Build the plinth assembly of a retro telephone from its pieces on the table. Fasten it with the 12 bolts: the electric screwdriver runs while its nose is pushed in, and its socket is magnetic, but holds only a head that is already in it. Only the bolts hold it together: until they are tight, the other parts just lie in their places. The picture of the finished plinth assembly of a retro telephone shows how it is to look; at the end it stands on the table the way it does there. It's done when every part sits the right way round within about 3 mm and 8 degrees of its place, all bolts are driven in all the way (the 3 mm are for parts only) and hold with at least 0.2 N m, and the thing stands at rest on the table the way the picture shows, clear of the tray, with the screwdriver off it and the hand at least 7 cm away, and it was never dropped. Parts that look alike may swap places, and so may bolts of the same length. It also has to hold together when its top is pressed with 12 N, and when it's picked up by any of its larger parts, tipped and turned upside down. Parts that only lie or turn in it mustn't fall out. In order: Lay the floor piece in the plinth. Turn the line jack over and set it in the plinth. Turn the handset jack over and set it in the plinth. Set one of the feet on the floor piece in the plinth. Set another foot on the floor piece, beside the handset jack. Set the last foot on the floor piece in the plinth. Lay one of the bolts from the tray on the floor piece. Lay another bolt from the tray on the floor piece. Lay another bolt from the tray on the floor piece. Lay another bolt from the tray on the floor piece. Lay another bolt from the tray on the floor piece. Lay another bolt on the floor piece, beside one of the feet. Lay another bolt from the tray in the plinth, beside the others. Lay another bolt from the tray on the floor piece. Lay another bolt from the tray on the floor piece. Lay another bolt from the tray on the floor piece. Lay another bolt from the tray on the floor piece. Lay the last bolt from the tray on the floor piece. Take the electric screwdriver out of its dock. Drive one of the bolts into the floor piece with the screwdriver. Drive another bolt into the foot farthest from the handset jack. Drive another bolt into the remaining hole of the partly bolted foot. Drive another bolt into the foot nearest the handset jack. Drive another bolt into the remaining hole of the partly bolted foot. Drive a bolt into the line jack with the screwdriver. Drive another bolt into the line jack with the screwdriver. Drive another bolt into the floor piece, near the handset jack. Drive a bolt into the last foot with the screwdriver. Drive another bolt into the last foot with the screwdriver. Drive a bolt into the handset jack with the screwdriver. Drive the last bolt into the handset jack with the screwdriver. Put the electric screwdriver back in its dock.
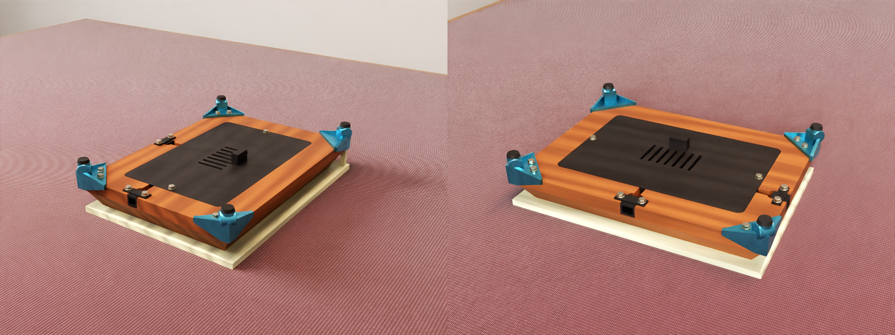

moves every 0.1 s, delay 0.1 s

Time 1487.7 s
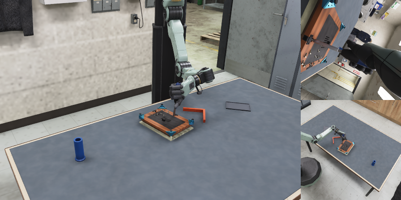C525 R525655609403521512488501401000t579615594i528550601m507544589r485543580e559658711

R501495500
R502491500
R502488500
R501491500
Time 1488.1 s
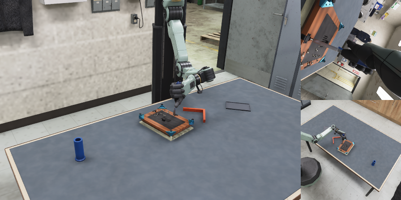C525 R525652609403519512488501401000t579615594i528550601m507544589r485543580e559657711

R500496500
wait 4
R500499500
hold
hold
hold
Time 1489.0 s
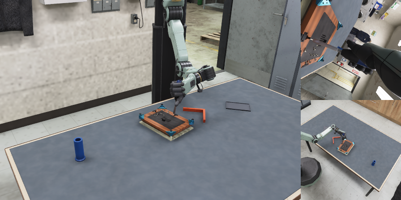C525 R525651608403519512488501401000t579615594i528550601m507544589r485543580e559657710

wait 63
R500497499
R500490497499499499500
R500485490499498498500
R499487475498495496500
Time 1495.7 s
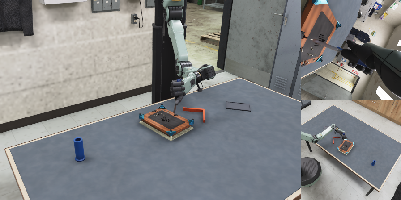C525 R525648607403519511489501401000t579615594i528550601m507544589r485543580e559656710

R498492462497491494500
R498499455496489493500
R500504457496490493500
R501509468497492495500
